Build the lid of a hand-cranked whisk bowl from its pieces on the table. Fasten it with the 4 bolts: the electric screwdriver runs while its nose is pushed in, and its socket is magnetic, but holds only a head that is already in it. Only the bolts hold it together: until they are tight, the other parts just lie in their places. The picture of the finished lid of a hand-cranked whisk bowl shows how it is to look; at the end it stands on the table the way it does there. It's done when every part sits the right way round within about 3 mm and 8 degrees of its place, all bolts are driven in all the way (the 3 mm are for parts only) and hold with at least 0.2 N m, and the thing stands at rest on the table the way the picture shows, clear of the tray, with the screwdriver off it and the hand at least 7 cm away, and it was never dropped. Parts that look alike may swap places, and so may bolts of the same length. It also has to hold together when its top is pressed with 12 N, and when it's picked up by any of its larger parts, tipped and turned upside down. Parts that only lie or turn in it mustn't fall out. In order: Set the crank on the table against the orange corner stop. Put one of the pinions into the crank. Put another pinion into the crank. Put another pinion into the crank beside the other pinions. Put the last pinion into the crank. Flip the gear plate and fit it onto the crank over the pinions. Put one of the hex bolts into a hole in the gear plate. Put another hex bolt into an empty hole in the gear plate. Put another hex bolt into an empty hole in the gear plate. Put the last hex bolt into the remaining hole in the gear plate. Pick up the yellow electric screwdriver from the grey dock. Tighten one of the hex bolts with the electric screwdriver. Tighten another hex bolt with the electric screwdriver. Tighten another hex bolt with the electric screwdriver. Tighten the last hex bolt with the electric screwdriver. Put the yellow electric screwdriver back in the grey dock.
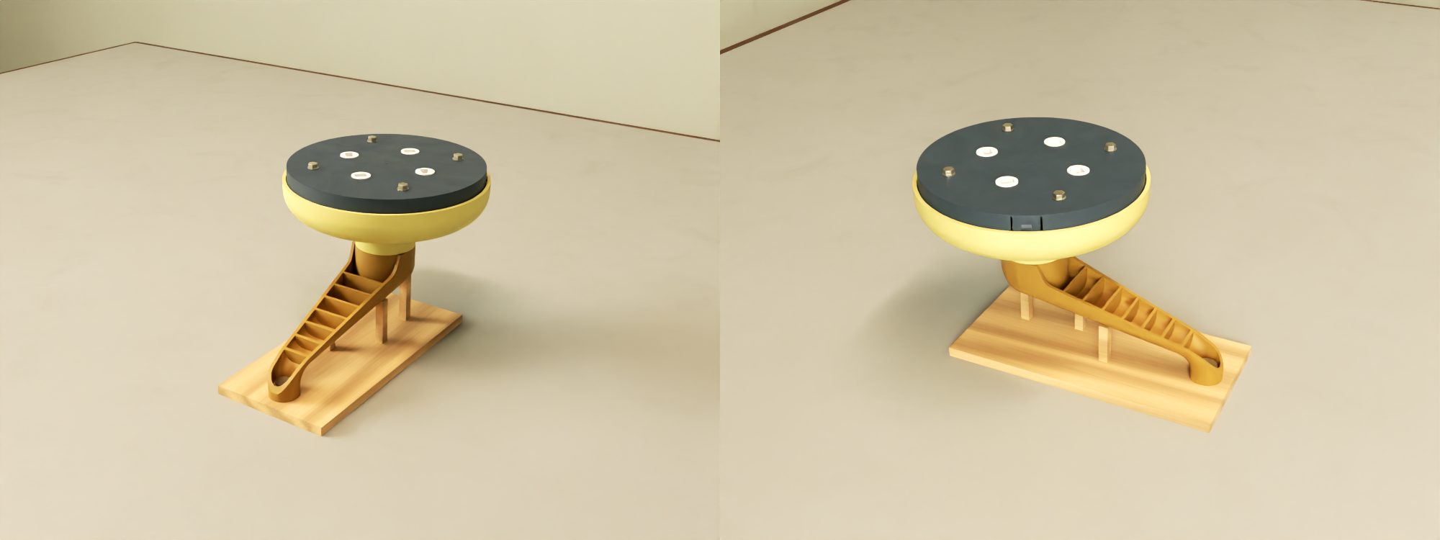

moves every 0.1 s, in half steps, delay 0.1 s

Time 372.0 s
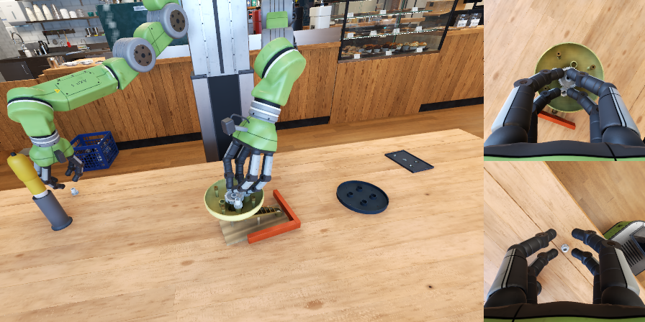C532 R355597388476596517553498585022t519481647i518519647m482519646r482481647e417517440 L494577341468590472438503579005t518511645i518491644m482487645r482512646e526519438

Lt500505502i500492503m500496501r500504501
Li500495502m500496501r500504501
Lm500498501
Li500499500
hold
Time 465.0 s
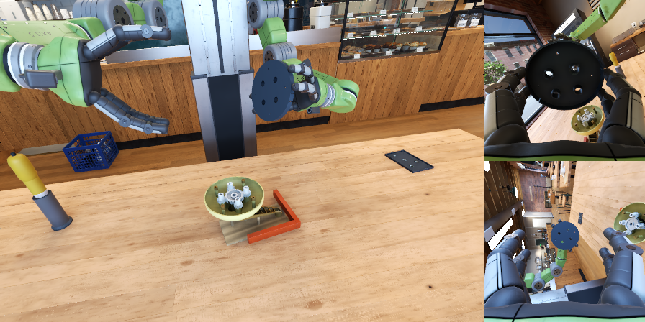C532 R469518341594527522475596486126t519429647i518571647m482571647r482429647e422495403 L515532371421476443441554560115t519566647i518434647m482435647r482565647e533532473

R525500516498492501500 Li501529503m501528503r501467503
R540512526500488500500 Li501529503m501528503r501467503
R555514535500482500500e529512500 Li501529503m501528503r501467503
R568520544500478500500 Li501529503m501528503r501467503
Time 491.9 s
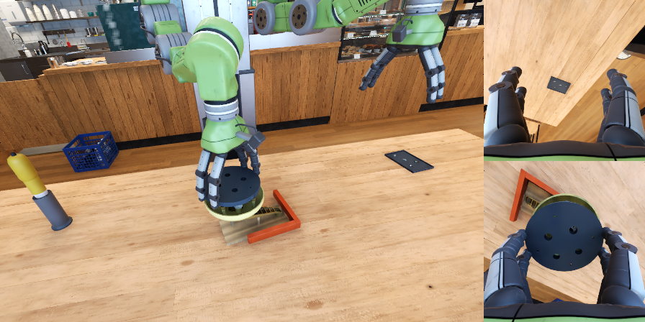C532 R490574346498600500434498425114t518434649i518565649m482565649r482435649e456516414 L591544383504600501441502581126t518574647i518426647m482426647r482574647e551501447

Ri502461502m502459502r502541502
Ri502461502m502459502r502541502
Ri502461502m502459502r502541502
Ri502461502m502459502r502541502
Ri502461502m502459502r502541502
Ri502461502m502459502r502541502
Ri502461502m502459502r502541502
Ri502461502m502459502r502541502
Ri502461502m502459502r502541502
Ri502461502m502459502r502541502
Ri502461502m502459502r502541502
Ri502461502m502459502r502541502
Ri502461502m502459502r502541502
Ri502461502m502459502r502541502
Ri502461502m502459502r502541502
Ri502461502m502459502r502541502
Ri502461502m502459502r502541502
Ri502461502m502459502r502541502
Ri502461502m502459502r502541502
Ri502461502m502459502r502541502
Ri502461502m502459502r502541502
Ri502461502m502459502r502541502
Ri502461502m502459502r502541502
Ri502461502m502459502r502541502
Ri502461502m502458502r502541502
Ri502461502m502458502r502541502
Ri502461502m502459502r502541502
Ri502461502m502459502r502541502
Ri502461502m502458502r502541502
Ri502461502m502458502r502541502
Ri502461502m502458502r502541502
Ri502461502m502458502r502541502
Ri502461502m502458502r502541502
Ri502461502m502458502r502541502
Ri502461502m502458502r502541502
Ri502461502m502458502r502541502
Ri502461502m502458502r502541502
Ri502461502m502458502r502541502
Ri502461502m502458502r502541502
Ri502461502m502458502r502541502
Ri502461502m502458502r502541502
Ri502461502m502458502r502541502
Ri502461502m502458502r502541502
Ri502461502m502458502r502541502
Ri502461502m502458502r502541502
Ri502461502m502458502r502541502
Ri502461502m502458502r502541502
Ri502461502m502458502r502541502
Ri502461502m502458502r502541502
Ri502461502m502458502r502541502
Ri502461502m502458502r502541502
Ri502461502m502458502r502541502
Ri502461502m502458502r502541502
Ri502461502m502458502r502542502
Ri502461502m502458502r502542502
Ri502461502m502458502r502542502
Ri502461502m502458502r502541502
Ri502461502m502458502r502541502
Ri502461502m502458502r502542502
Ri502461502m502458502r502542502
Ri502461502m502458502r502542502
Ri502461502m502458502r502542502
Ri502461502m502458502r502542502
Ri502461502m502458502r502542502
Ri502461502m502458502r502542502
Ri502461502m502458502r502542502
Ri502461502m502458502r502542502
Ri502461502m502458502r502542502
Rt499522503i502461502m502458502r502542502
Ri502461502m502458502r502542502
Ri502461502m502458502r502542502
Ri502461502m502458502r502542502
Ri502461502m502458502r502542502
Ri502461502m502458502r502542502
Ri502461502m502458502r502542502
Ri502461502m502458502r502542502
Ri502461502m502458502r502542502
Ri502461502m502458502r502542502
Ri502461502m502458502r502542502
Ri502461502m502458502r502542502
Ri502461502m502458502r502542502
Ri502461502m502458502r502542502
Ri502461502m502458502r502542502
Ri502461502m502458502r502542502
Ri502461502m502458502r502542502
Ri502461502m502458502r502542502
Ri502461502m502458502r502542502
Ri502461502m502458502r502542502
Ri502461502m502458502r502542502
Ri502461502m502458502r502542502
Ri502461502m502458502r502542502
Ri502461502m502458502r502542502
Ri502461502m502458502r502542502
Ri502461502m502458502r502542502
Ri502461502m502458502r502542502
Ri502461502m502458502r502542502
Ri502461502m502458502r502542502
Ri502461502m502458502r502542502
Ri502461502m502458502r502542502
Ri502461502m502458502r502542502
Ri502461502m502458502r502542502
Ri502461502m502458502r502542502
Ri502461502m502458502r502542502
Ri502461502m502458502r502542502
Ri502461502m502458502r502542502
Ri502461502m502458502r502542502
Ri502461502m502458502r502542502
Ri502461502m502458502r502542502
Ri502461502m502458502r502542502
Ri502461502m502458502r502542502
Ri502461502m502458502r502542502
Ri502461502m502458502r502542502
Ri502461502m502458502r502542502
Ri502461502m502458502r502542502
Ri502461502m502458502r502542502
Ri502461502m502458502r502542502
Ri502461502m502458502r502542502
Rt498522503i502461502m502458502r502542502
Ri502461502m502458502r502542502
Ri502461502m502458502r502542502
Ri502461502m502458502r502542502
Ri502461502m502458502r502542502
Ri502461502m502458502r502542502
Ri502461502m502458502r502542502
Ri502461502m502458502r502542502
Ri502461502m502458502r502542502
Ri502461502m502458502r502542502
Ri502461502m502458502r502542502
Ri502461502m502458502r502542502
Ri502461502m502458502r502542502
Ri502461502m502458502r502542502
Ri502461502m502458502r502542502
Rt499522503i502461502m502458502r502542502
Ri502461502m502458502r502542502
Ri502461502m502458502r502542502
Ri502461502m502458502r502542502
Ri502461502m502458502r502542502
Ri502461502m502458502r502542502
Ri502461502m502458502r502542502
Ri502461502m502458502r502542502
Ri502461502m502458502r502542502
Ri502461502m502458502r502542502
Ri502461502m502458502r502542502
Ri502461502m502458502r502542502
R497498503497500497500i502461502m502458502r502542502
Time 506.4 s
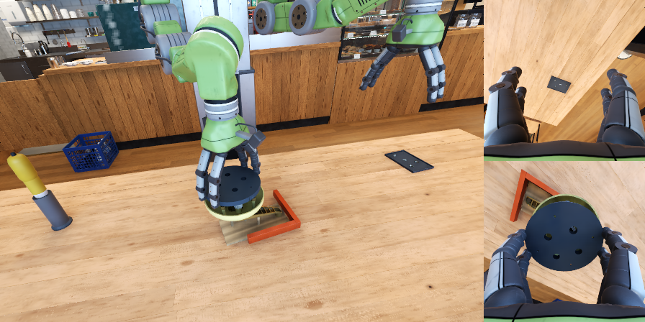C532 R490574346498600500434499425114t519434649i518565649m482565649r482435649e456516414 L591544383505600501441502581126t518574647i518426647m482426647r482574647e551501447

R496500501494500491500i502461502m502458502r502542502
R496502501492500488500i502461502m502458502r502542502
R496502501494500487500i502461502m502458502r502542502
R496502501494500487500i502461502m502458502r502542502
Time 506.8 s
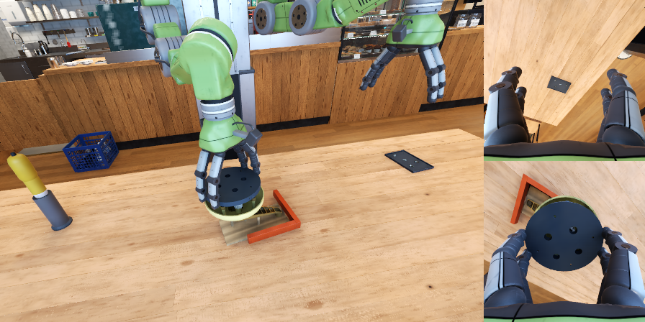C532 R490575346504600496434500425114t519434649i518565649m482565649r482435649e453519417 L591544383505600501441502581126t518574647i518426647m482426647r482574647e551501447

R498500499492502486500i502461502m502458502r502542502
R498500501492502488500i502461502m502458502r502542502
R497500503495500491500i502461502m502458502r502542502
Ri502461502m502458502r502542502
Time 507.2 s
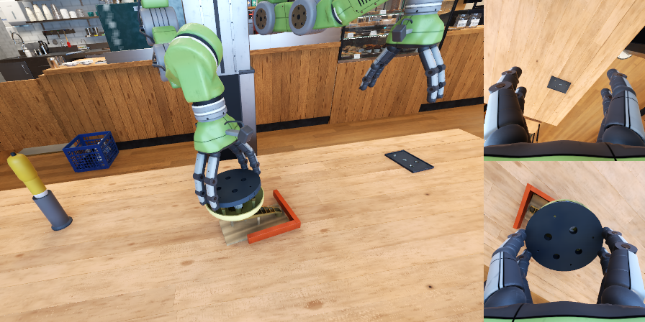C532 R491575346513599491433502425114t519434649i518565649m482565649r482435649e450522421 L591544383505600501441502581126t518574647i518426647m482426647r482574647e551501447

Ri502461502m502458502r502542502
Ri502461502m502458502r502542502
R498498501i502461502m502458502r502542502
Ri502461502m502458502r502542502
Ri502461502m502458502r502542502
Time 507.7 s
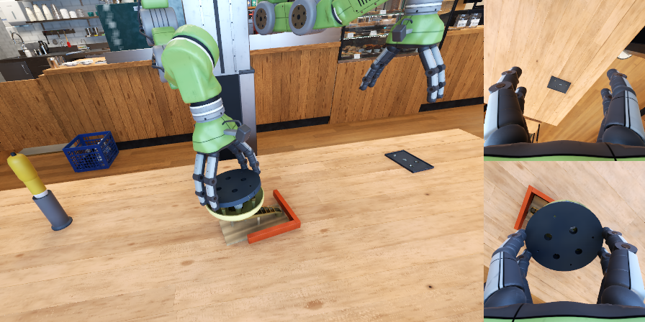C532 R490575346514599491434503425114t519434649i518565649m482565649r482435649e450522421 L591544383505600501441502581126t518574647i518426647m482426647r482574647e551501447

Ri502461502m502458502r502542502
Ri502461502m502458502r502542502
Ri502461502m502458502r502542502
Ri502461502m502458502r502542502
Ri502461502m502458502r502542502
Ri502461502m502458502r502542502
Ri502461502m502458502r502542502
Ri502461502m502457502r502542502
Ri502461502m502457502r502542502
Ri502461502m502458502r502542502
Ri502461502m502458502r502543502
Ri502461502m502457502r502543502
Ri502461502m502457502r502542502
Ri502461502m502457502r502542502
Ri502461502m502457502r502543502
Ri502461502m502457502r502543502
Ri502461502m502457502r502543502
Ri502461502m502457502r502543502
Ri502461502m502457502r502543502
Ri502461502m502457502r502543502
Ri502461502m502457502r502543502
Ri502461502m502457502r502543502
Ri502461502m502457502r502543502
Ri502461502m502457502r502543502
Ri502461502m502457502r502543502
Ri502461502m502457502r502543502
Ri502461502m502457502r502543502
Ri502461502m502457502r502543502
Ri502461502m502457502r502543502
Rt499521503i502461502m502457502r502543502
Ri502461502m502457502r502543502
Ri502461502m502457502r502543502
Ri502461502m502457502r502543502
Ri502461502m502457502r502543502
Ri502461502m502457502r502543502
Ri502461502m502457502r502543502
Ri502461502m502457502r502543502
Ri502461502m502457502r502543502
Ri502461502m502457502r502543502
Ri502461502m502457502r502543502
Ri502461502m502457502r502543502
Ri502461502m502457502r502543502
Ri502461502m502457502r502543502
Ri502461502m502457502r502543502
Ri502461502m502457502r502543502
Ri502461502m502457502r502543502
Ri502461502m502457502r502543502
Ri502461502m502457502r502543502
Ri502461502m502457502r502543502
Ri502461502m502457502r502543502
Ri502461502m502457502r502543502
Ri502461502m502457502r502543502
Ri502461502m502457502r502543502
Ri502461502m502457502r502543502
Ri502461502m502457502r502543502
Ri502461502m502457502r502543502
Ri502461502m502457502r502543502
R499500502i502461502m502457502r502543502
Ri502461502m502457502r502543502
R499502502i502461502m502457502r502543502
Ri502461502m502457502r502543502
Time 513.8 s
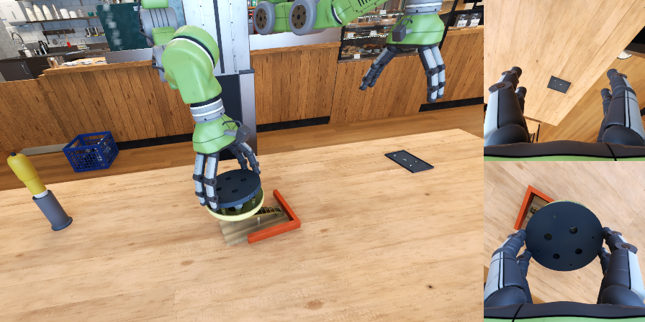C532 R491576346514599491434503425114t519434649i518565649m482565649r482435649e450522421 L591544383505600501441502581126t518574647i518426647m482426647r482574647e551501447

Ri502461502m502457502r502543502
R500498500i502461502m502457502r502543502
Ri502461502m502457502r502543502
R501498502t498521503i502461502m502457502r502543502
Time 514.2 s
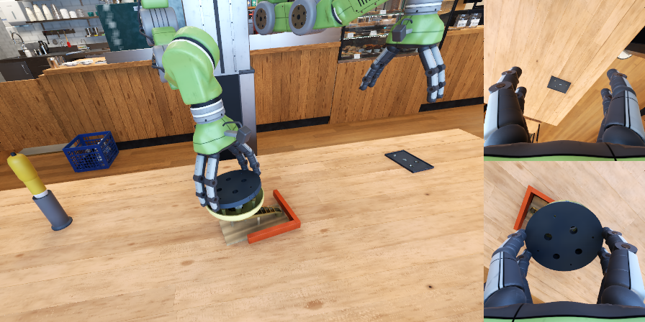C532 R491576345514599491434503425114t519434649i518565649m482565649r482435649e450522420 L591544383505600501441502581126t518574647i518426647m482426647r482574647e551501447

R501500502i502461502m502457502r502543502
Ri502461502m502457502r502543502
Ri502461502m502457502r502543502
R499500502i502461502m502457502r502543502
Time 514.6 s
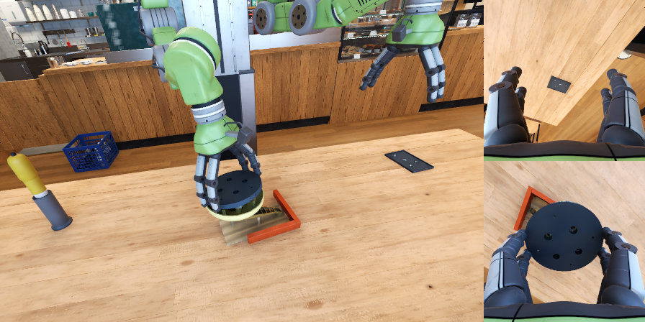C532 R491576345514599491434503425114t518434649i518565649m482565649r482435649e451522420 L591544383505600501441502581126t518574647i518426647m482426647r482574647e551501447

R499502502501500502500i502461502m502457502r502543502
R499502502502500506500i502461502m502457502r502543502
R498500501504500507500i502461502m502457502r502543502
R500500500504500507500i502461502m502457502r502543502
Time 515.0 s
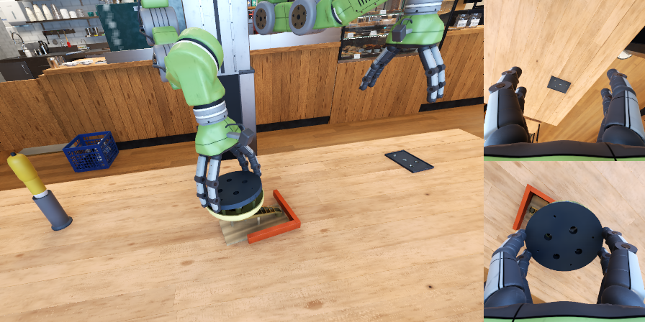C532 R491577345511599493434502425114t518434649i518565649m482565649r482435649e452521419 L591544383505600501441502581126t518574647i518426647m482426647r482574647e551501447

R500500500502500506500i502461502m502457502r502543502
Ri502461502m502457502r502543502
Ri502461502m502457502r502543502
Ri502461502m502457502r502543502
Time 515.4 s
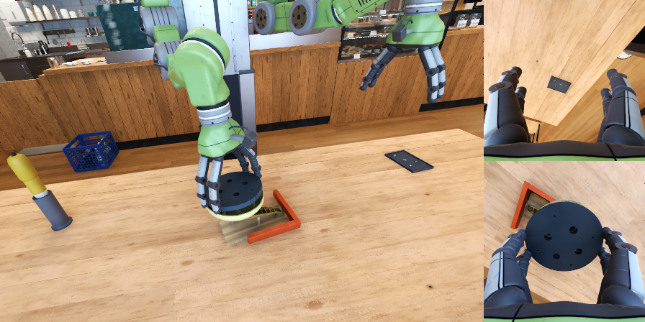C532 R491577345508599493434500425114t518434649i518565649m482565649r482435649e453520418 L591544383505600501441502581126t518574647i518426647m482426647r482574647e551501447

Rt499521503i502461502m502457502r502543502
Ri502461502m502457502r502543502
Ri502461502m502457502r502543502
Ri502461502m502457502r502543502
Ri502461502m502457502r502543502
